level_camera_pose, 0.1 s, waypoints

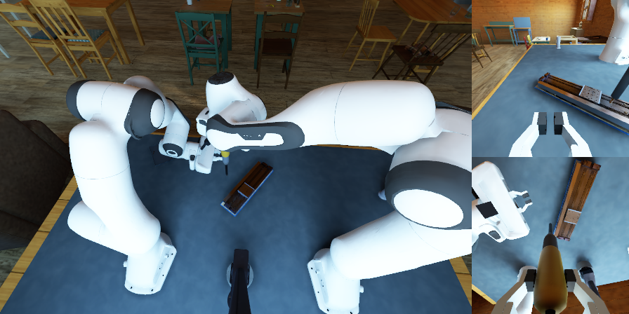R -40 583 475, 0 100 0, 91 0 -43, 34. L -73 785 577, 98 15 -9, -9 0 -100, 9. Camera 904, 0 81 59, 100 0 0
R490646369500600500591500457034 L482696394598515491491500400009

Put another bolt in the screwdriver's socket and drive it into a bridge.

R490654348500600500590500456000
